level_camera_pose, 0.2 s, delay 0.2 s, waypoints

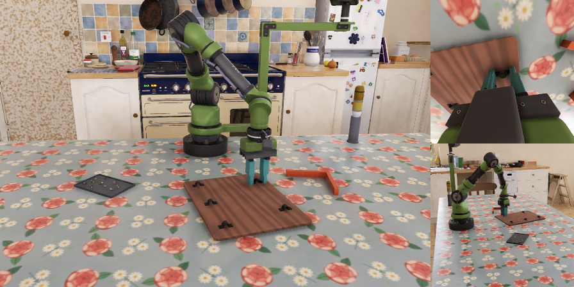R 124 411 943, 0 100 0, 95 0 31, 32. Camera 433, 0 31 95, 100 -1 0
R531603486500600500595500531032

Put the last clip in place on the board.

R531603486500600500595500531044
